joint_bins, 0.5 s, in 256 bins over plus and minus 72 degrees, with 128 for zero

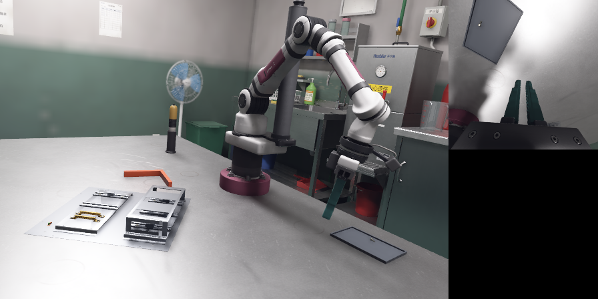R joints -83 42 90 -27 66 130, 84 409 91, 11 -16 -98, 86 51 1, 10. Camera 711 862 376, -57 -79 -22, -82 56 10

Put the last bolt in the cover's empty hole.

108 142 111 138 136 175 33
